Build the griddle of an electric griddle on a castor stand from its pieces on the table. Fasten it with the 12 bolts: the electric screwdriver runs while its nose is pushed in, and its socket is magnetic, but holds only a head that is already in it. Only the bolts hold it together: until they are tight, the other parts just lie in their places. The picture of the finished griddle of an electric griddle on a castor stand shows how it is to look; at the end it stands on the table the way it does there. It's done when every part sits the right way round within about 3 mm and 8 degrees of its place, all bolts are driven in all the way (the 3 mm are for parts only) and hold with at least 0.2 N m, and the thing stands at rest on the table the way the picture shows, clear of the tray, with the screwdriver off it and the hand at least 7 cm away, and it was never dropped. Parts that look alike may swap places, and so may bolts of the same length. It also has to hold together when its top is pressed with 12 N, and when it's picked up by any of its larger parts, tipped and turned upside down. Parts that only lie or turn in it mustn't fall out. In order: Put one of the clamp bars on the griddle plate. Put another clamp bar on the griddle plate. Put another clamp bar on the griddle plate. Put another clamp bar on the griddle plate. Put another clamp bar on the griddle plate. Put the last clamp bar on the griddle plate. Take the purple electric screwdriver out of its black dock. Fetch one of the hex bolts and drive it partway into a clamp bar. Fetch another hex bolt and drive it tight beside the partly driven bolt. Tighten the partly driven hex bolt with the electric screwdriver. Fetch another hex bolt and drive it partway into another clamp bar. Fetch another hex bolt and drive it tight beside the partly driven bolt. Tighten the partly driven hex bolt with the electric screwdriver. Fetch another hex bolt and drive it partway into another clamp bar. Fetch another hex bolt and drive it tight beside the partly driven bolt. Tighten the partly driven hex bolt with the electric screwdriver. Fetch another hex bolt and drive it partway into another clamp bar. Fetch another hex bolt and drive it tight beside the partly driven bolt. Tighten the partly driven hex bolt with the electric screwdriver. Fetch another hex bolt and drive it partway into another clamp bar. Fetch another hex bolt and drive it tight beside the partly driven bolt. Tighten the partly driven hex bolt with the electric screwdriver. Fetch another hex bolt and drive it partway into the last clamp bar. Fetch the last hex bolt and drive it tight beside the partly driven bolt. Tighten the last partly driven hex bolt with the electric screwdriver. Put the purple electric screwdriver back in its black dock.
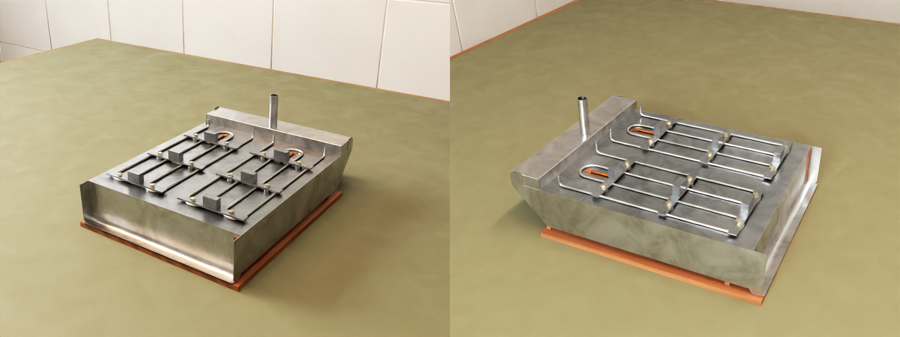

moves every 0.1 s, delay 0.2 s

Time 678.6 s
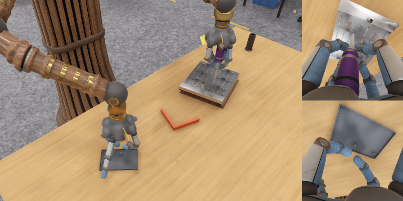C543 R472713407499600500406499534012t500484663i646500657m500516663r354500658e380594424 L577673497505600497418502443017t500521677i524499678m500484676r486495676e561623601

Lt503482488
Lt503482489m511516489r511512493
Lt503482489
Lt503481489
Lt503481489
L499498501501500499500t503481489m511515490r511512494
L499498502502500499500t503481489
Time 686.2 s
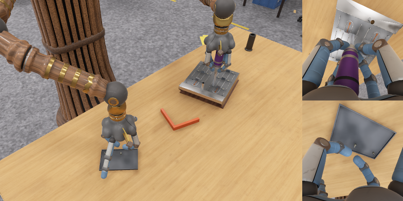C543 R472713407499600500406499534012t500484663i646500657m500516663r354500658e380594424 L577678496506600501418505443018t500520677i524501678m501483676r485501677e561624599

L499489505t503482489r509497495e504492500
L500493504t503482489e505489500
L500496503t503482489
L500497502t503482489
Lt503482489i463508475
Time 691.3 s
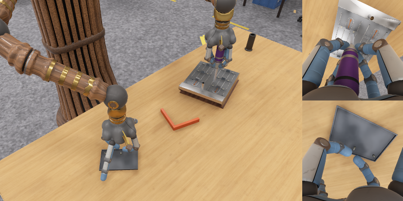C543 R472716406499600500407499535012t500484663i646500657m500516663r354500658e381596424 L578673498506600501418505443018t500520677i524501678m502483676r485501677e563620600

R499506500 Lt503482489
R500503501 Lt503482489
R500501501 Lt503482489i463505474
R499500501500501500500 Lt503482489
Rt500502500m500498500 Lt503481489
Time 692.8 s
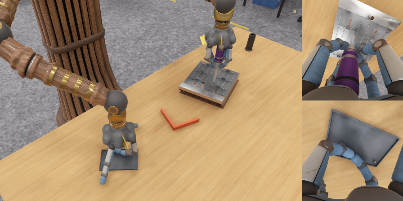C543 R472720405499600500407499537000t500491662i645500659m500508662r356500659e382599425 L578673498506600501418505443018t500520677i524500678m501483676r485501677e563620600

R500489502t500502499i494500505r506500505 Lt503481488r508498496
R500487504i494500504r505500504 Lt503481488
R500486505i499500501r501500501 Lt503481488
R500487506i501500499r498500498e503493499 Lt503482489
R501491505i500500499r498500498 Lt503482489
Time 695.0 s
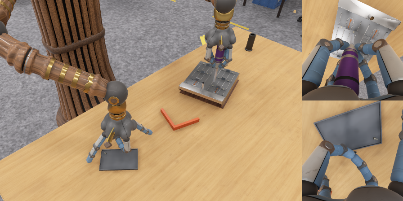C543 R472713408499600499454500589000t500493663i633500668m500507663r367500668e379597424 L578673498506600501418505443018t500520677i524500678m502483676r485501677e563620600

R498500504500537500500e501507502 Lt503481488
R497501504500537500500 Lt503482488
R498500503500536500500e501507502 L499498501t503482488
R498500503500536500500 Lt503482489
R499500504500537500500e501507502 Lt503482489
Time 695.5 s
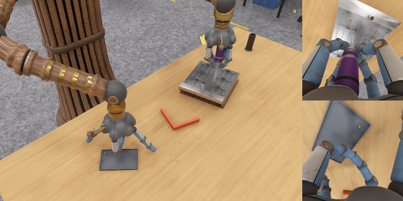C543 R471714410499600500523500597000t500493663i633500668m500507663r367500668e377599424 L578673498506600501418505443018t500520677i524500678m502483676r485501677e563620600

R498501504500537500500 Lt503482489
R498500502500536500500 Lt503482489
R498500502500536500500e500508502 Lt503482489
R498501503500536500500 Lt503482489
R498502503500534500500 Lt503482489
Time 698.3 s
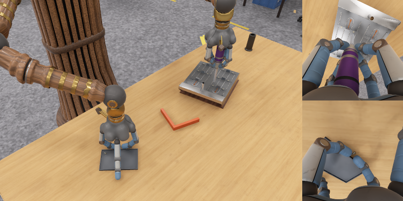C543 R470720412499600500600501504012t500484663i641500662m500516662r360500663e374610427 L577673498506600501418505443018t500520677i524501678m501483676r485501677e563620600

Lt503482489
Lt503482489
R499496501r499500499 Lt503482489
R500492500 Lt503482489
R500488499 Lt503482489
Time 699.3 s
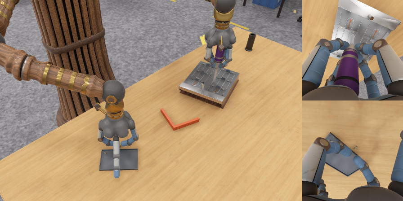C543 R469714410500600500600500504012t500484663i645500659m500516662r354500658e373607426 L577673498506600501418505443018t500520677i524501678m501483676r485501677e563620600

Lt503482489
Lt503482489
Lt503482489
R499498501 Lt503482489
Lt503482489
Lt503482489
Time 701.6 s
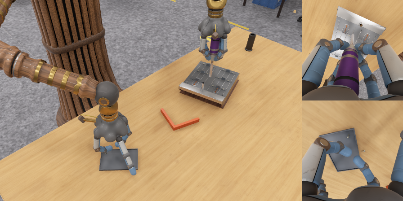C543 R464711405499600500578501563012t500484663i645500659m500516662r354500658e370601425 L567660493508599491419501442018t500520677i524501678m501483676r485501677e565614601

R490496490500466500500 L460503485489498501500t503481488
R490495490500465500500 L459507483488498500500t503481488e484533497
R489495490500464500500 L459509482487499500500t503481488
R489494489500463500500e498494499 L461510482488499500500t503481488
R489495489500462500500 L464511482488498500500t503481489
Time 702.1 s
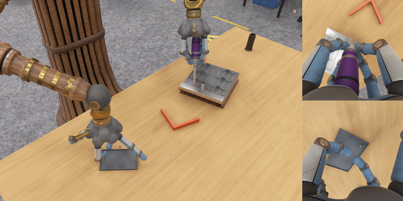C543 R459709398499600500519500598012t500484663i645500659m500516662r354500658e367596424 L546662483508595470421488440018t500520677i524501678m501483676r485501677e560626601

R490495489500464500500e498495499 L462514483488499501500t503481488e482527499
R490495490500467500500 L459516484488499501500t503481488
R493495492499475500500 L459517485488499500500t503482489e477530500
R495497496499484500500 L460518485488499500500t503482489
R497498499500492500500 L461520484488499501500t503481488i463505474e473530502
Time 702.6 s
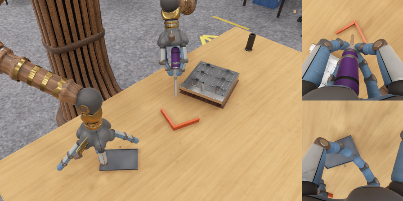C543 R453707392499600500454499589012t500484663i645500659m500516662r354500658e364593424 L524669472508586450423474442018t500520677i524501678m502483676r485501677e550642600

R499498501500497500500 L460521483487498501500t503481488e471530502
L460521484488499501500t503481488
L462520486489499501500t503481488e468528503
L465521486489499500500t503481488e468525505
L466522487488499500500t503481488e467524506
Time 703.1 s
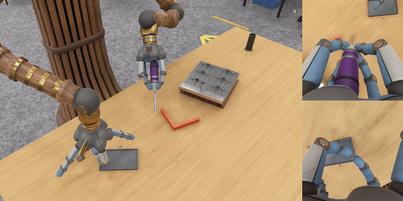C543 R452707391499600500444500583012t500484663i645500659m500516662r354500658e363592424 L503681461508574433425460447018t500520677i524501678m502483676r485501677e534659601

L466523487489499501500t503481488
L466523487489499501500t503481488e465522505
L468524487490500501500t503481488
R500499501 L470524487490500501500t503481488
L472524488490500501500t503481488e455521506
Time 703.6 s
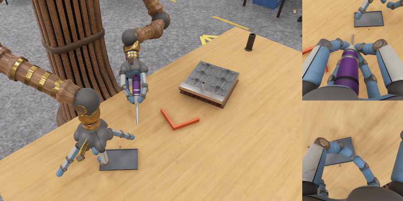C543 R452706391499600500445500583012t500484663i645500659m500516662r354500658e363592424 L484693452509559420427449455018t500520677i524501678m502483676r485501677e516672604

L472523489491500500500t503481488e443523508
L477519492493500500500t503481488e444519507
L485515495495499500500t503481488e455512505
L493511498t503481488e471506503
L497507501t503481488e483503501
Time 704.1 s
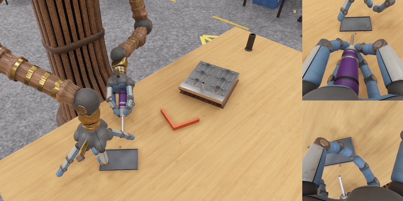C543 R452707391499600500445500583012t500484663i645500659m500516662r354500658e363592424 L469704445508546412428442463018t500520677i524501678m502483676r485501677e490683608

Lt503481488
Lt503481488
L501499502t503481488
L500499502t503481488
Lt503482489
Lt503482489i463504474
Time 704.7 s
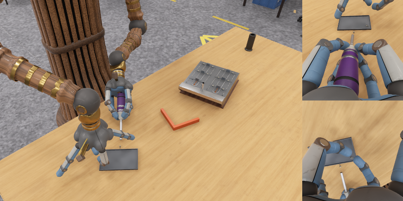C543 R452707391499600500445500583012t500484663i645500659m500516662r354500658e363592424 L468707445509545411428441463018t500520677i524501678m502483676r485500677e482685609

Lt503481488
Lt503481488
Lt503481488
Lt503481488
Lt503481488
Lt503482488
Lt503482488
Lt503482488
Lt503482489
Lt503482489
Lt503482489
L499499501t503482489r508500496e489502499
L498499499500499501500t503482489
L496499496500496502500t503482489
L494500494500495502500t503482488
L493502495500496502500t503481488
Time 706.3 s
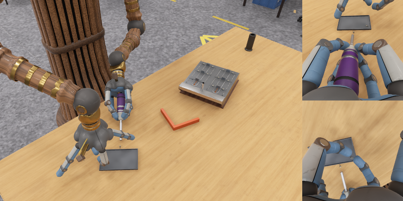C543 R452707391499600500445500583012t500484663i645500659m500516662r354500658e363592424 L468707444509545411429441463018t500520677i524500678m502483676r485500677e479686609

L497502497500497501500t503482488
L499501499t503482488
L499501500500499500500t503482488
L500500500t503482489
L500499500t503482489
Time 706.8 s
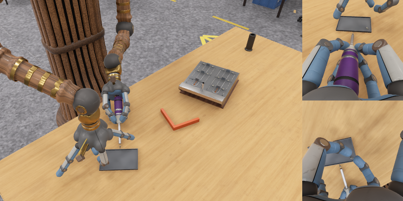C543 R452707391499600500445500583012t500484663i645500659m500516662r354500658e363592424 L466709440513545412433439458018t500520677i524500678m502483676r485500677e462687607

L500500500t503482489
L500500499t503482489
L499499499t503482488
L500499499t503482488m507518488
L500499499t503482488
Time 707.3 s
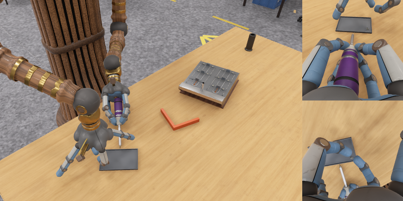C543 R452707391499600500445500583012t500484663i645500659m500516662r354500658e363592424 L466709439513545412433439458018t500520677i524501678m502483676r485501677e453686605

L501499499t503482489
Lt503482489
L500499501t503482489
Lt503482489
L500499501t503482488
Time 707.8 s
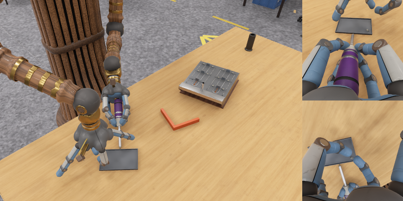C543 R452707391499600500445500583012t500484663i645500659m500516662r354500658e363592424 L466709437514545412433439459018t500520677i524501678m502483676r485500677e449686603

L500499500t503482488
Lt503482488i463503473
L500500500501502496500t503482489
L500500501501505491500t503483489
L500500501501503495500t503482489
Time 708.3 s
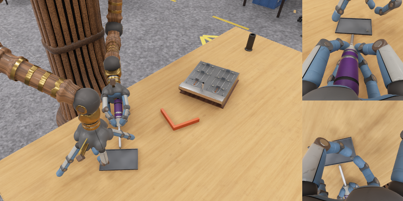C543 R452706391499600500445500583012t500484663i645500659m500516662r354500658e364592424 L466709436514545412433439458018t500519676i524500678m502482676r485500677e447685603

L500499501500498505500t503482489e495499496
L499498501499494512500t503482489
L499499501499493514500t503482488
L499499502500497507500t503482488
L500499502501502495500t503482489
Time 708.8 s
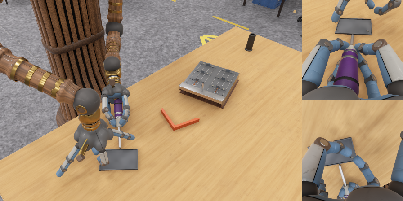C543 R452707391499600500445500583012t500484663i645500659m500516662r354500658e363593424 L466709436514545412434438458018t500519676i524500678m502482676r485500677e447685602

L500499503501504492500t503482489m507519488
L500499504501502496500t503482489
L499497506t503482489
L499494507t503482489e509501503
L499494509t503482489
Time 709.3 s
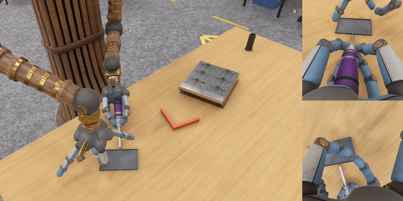C543 R452707391499600500445500583012t500484663i645500659m500516662r354500658e363592424 L466709436514545412433438458018t500519676i524500678m502482676r485500677e447685603

L499495512t503482489
L499495512501501500500t503482489
L500494512t503482489
L499496511t503482489
L500497508t503482489
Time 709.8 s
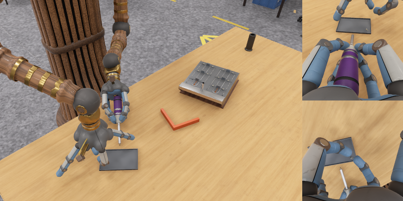C543 R452707391499600500445500583012t500484663i645500659m500516662r354500658e363592424 L466707440514545412433439458018t500519676i524500678m502482676r485500677e459687606

L500498506t503482489
Lt503482489
Lt503482489
Lt503482489
Lt503482489
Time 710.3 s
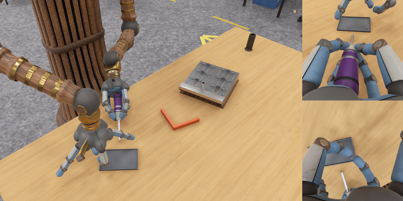C543 R452707391499600500445500583012t500484663i645500659m500516662r354500658e363592424 L466706443514546412433439458018t500519676i524500678m502482676r485500677e471686608

Lt503482489
Lt503482489
Lt503482489
Lt503482489
Lt503482489
Lt503482489
Lt503482489
Lt503482489
Lt503482489
Lt503482489
Lt503482489
Lt503482489
Lt503482489
Lt503482489
Lt503482489
Lt503482489
Lt503482489
Lt503482489
Lt503482489
Lt503482489
Lt503482489r509501496
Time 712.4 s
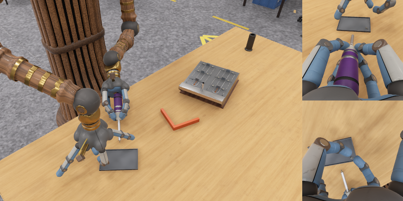C543 R452707391499600500445500583012t500484663i645500659m500516662r354500658e363592424 L466706443513546412433439458018t500519677i524500678m502482676r485500677e471686608

Lt503482489
Lt503482489r509501495
Lt503482489
Lt503482489
Lt503482489
Lt503482489
Lt503482489
Lt503482489
Lt503482489
Lt503482489
Lt503482489
Lt503482489
Lt503482489
Lt503482489
Lt503482489
Lt503482489
Lt503482489
Rt500498500m500502500 Lt503482489
R500499502500503500500t500497500m500503500 L503496505t503482489
R500499503500508500500 L507491508502500500500t503482489
R501500504500517500500e502502500 L515484513506500499500t503482489
R501500505500525500500 L522478518509501499500t503482489
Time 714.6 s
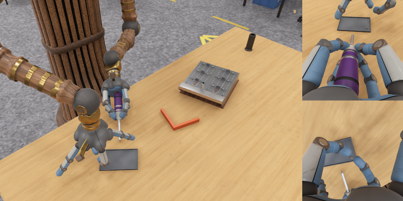C543 R452707391499600500448500585016t500482663i645500659m500518662r354500658e363593424 L466705444513546412433439458018t500519677i524500678m502482676r485500677e472686608

R500500506500530500500 L526473522510501499500t503482489
R500500506500533500500e500504501 L529471525511501499500t503482489e515495497
R500501506500535500500 L532472527512502499500t503483489
R501502506499536500500 L535473527513502499500t503483489e533492491
R501503507499535500500 L534474527513502499500t503483489e544489488
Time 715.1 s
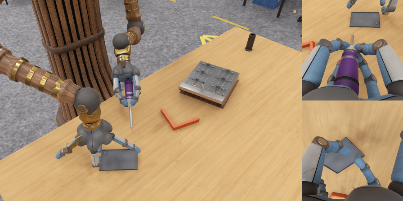C543 R453707393499600500498500600018t500481663i645500659m500519662r354500658e363594424 L480693454513560421431449449018t500519676i524500678m502482676r485501677e479686608

R501501506500534500500 L532475526513502499500t503482489e550485487
R500501506500534500500 L532477526513502499500t503483489e550482487
R500502506500534500500 L533478526513502499500t503483489
R500502507500535500500e501506501 L533480527513502499500t503483489e545480489
R500501506500536500500 L534482527513502499500t503483489
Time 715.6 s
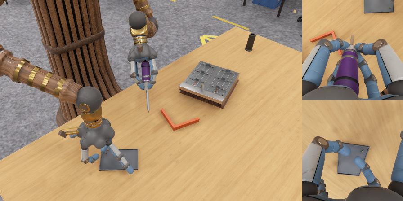C543 R453709396499600500561501579018t500481663i645500659m500519662r354500658e362597425 L498681468512576436428463442018t500520676i524501678m502482676r485501677e499680603

R500501505500535500500 L534485526513502500500t503483489e539478491
R500502506500534500500 L531486524513502500500t503483489i463502473
R500502506500535500500e501507502 L532488525513502500500t503483489m507520487e533479494
R500502506500536500500 L533488526513503500500t503483489
R500501506500536500500 L534488526513503500500t503483489e534476498
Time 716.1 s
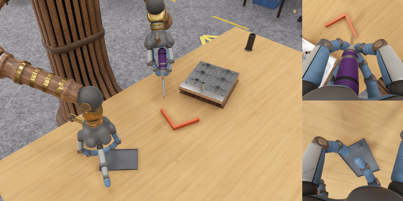C543 R453711399500600500597500524018t500481663i645500659m500519662r354500658e360600425 L515674481510588455425477438018t500520676i524501678m502482676r485501677e518670600

R500501507500535500500 L533489525513502500500t503483489e542467502
R500501506500532500500 L535490525513502501500t503483489e548459507
R501500506500530500500 L536492526513503501500t503483489e548455511
R500500505500523500500 L536495527513503501500t503483489e545454513
R500500503500514500500 L535496527513503501500t503483489e540453514
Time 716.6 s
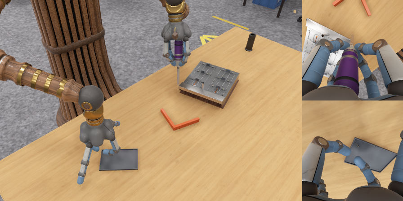C543 R453712401500600500591500459018t500481663i645500659m500519662r354500658e359604427 L533669495508597475421491439018t500519676i524501678m502482676r485501677e538655601

R500499502500506500500 L531498525512502502500t503483489e535453514
R500499501 L527501522511502502500t503483489e530455513
L521504518508502501500t503483489e523462510
L516505513506501501500t503483489e517470507
L509505507t503483489e511479504
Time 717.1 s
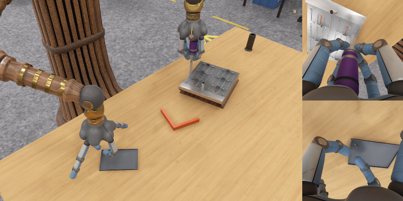C543 R454712402500600500582501442018t500481663i645500659m500519662r354500658e358606427 L550670508506600497418503442018t500519676i524501678m502482676r485501677e558631609

L503503503t503483489e506486502
Lt503483489
Lt503483489
Lt503483489
Lt503483489
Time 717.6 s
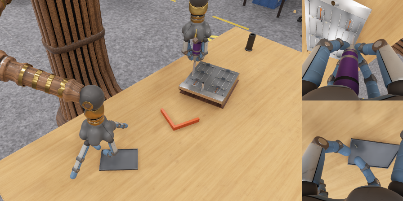C543 R454712402500600500582501443018t500481663i645500659m500519662r354500658e359606427 L553673511505600501418505443018t500520676i524501678m502482676r485501677e564621612

Lt503483489
Lt503483489
Lt503483489
Lt503483490
Lt503483490i463501473
Lt503483490
Lt503483489
L499500501t503483489e503495498
L499502500t503483490e504491499
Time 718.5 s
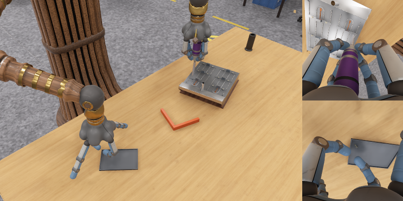C543 R454712402500600500582501443018t500481663i645500659m500519662r354500658e359606427 L553673511505600500418504443018t500520677i524501678m502482676r485501677e563621612

L500503500t503483490e504490499
L501503500t503483490e504490499
L500503501t503483490
L500501501t503483490
Lt503483490
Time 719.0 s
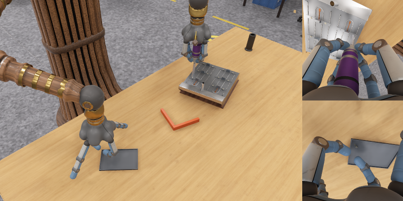C543 R454712402500600500582501443018t500481663i645500659m500519662r354500658e359606427 L553675510505600501418505443018t500520677i524501678m502482676r485501677e565617613

L499500501t503483490
L499500501t503483490
L499500502t503483489
Lt503483489
L499499501t503483490
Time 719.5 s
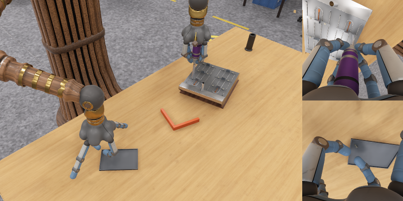C543 R454712402500600500582501443018t500481663i645500659m500519662r354500658e359606427 L553676510505600500418504443018t500519677i524501678m502482676r485501677e565618613

L499499500t503483490
Lt503483490
L500498500t503483490
L501497501t503483489
L500497502t503483489
